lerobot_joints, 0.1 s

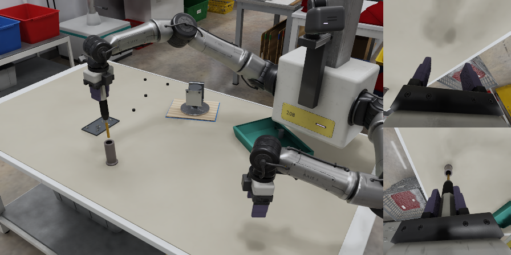R joints -46 142 24 53 -50 84 73, 602 -538 297, 2 -12 -99, -98 -18 0, 28. L joints 86 29 -74 95 86 -101 20, 550 109 166, 3 -3 -100, 71 71 0, 64. Torso joints 181. Base. Camera 1224 510 899, -61 -59 -53, -69 72 -1
{"right_j1.pos": -46.2, "right_j2.pos": 141.6, "right_j3.pos": 23.8, "right_j4.pos": 53.1, "right_j5.pos": -49.8, "right_j6.pos": 84.1, "right_j7.pos": 73.2, "right_grip.pos": 30, "left_j1.pos": 85.8, "left_j2.pos": 28.8, "left_j3.pos": -74.4, "left_j4.pos": 94.6, "left_j5.pos": 86.3, "left_j6.pos": -101.0, "left_j7.pos": 19.9, "left_grip.pos": 68, "t1.pos": 181.0, "forward.pos": 0.0, "left.pos": 0.0, "turn_left.pos": 0.0}

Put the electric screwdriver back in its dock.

{"right_j1.pos": -47.0, "right_j2.pos": 141.0, "right_j3.pos": 23.5, "right_j4.pos": 54.6, "right_j5.pos": -50.0, "right_j6.pos": 82.1, "right_j7.pos": 73.9, "right_grip.pos": 0, "left_j1.pos": 85.8, "left_j2.pos": 28.8, "left_j3.pos": -74.4, "left_j4.pos": 94.5, "left_j5.pos": 86.3, "left_j6.pos": -101.0, "left_j7.pos": 19.9, "left_grip.pos": 68, "t1.pos": 181.1, "forward.pos": 0.0, "left.pos": 0.0, "turn_left.pos": 0.0}
